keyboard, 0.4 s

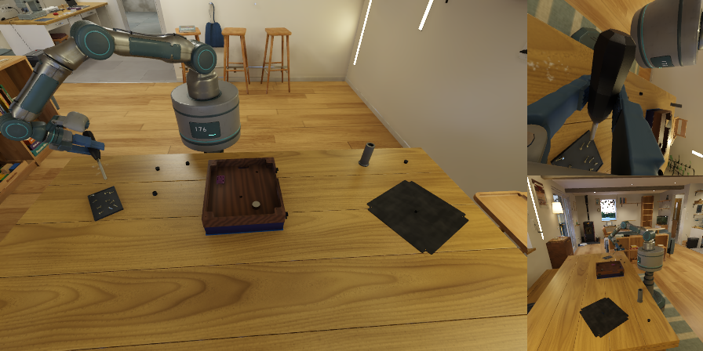R -657 583 815, 57 66 50, 77 -64 -3, 31. Base. Camera 1467, 1 67 75, 100 -2 0

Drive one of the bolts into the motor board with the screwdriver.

> d27 f12 w15 k5 e14 l5 x31
